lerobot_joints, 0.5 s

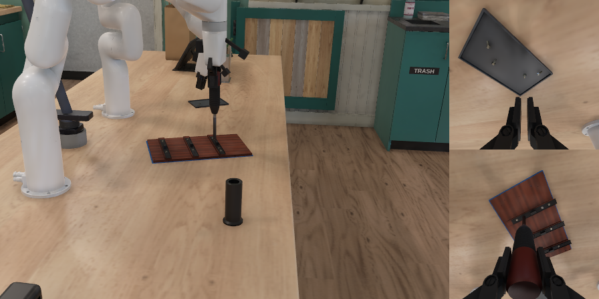R joints 16 18 32 97 -11 67 58, 465 48 226, 1 0 -100, -13 -99 0, 34. L joints -62 -4 37 144 -12 50 146, 360 508 95, -23 12 -97, -32 -95 -4, 8. Camera 629 -1479 593, -8 93 -37, 100 9 2
{"right_j1.pos": 15.6, "right_j2.pos": 18.3, "right_j3.pos": 32.0, "right_j4.pos": 97.2, "right_j5.pos": -11.2, "right_j6.pos": 67.2, "right_j7.pos": 58.3, "right_grip.pos": 39, "left_j1.pos": -61.7, "left_j2.pos": -4.0, "left_j3.pos": 37.4, "left_j4.pos": 143.6, "left_j5.pos": -12.5, "left_j6.pos": 49.9, "left_j7.pos": 145.7, "left_grip.pos": 9}

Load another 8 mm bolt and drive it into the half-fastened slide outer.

{"right_j1.pos": 15.6, "right_j2.pos": 18.2, "right_j3.pos": 32.0, "right_j4.pos": 97.5, "right_j5.pos": -11.1, "right_j6.pos": 66.9, "right_j7.pos": 58.4, "right_grip.pos": 0, "left_j1.pos": -61.7, "left_j2.pos": -4.0, "left_j3.pos": 37.4, "left_j4.pos": 143.6, "left_j5.pos": -12.5, "left_j6.pos": 49.9, "left_j7.pos": 145.7, "left_grip.pos": 10}
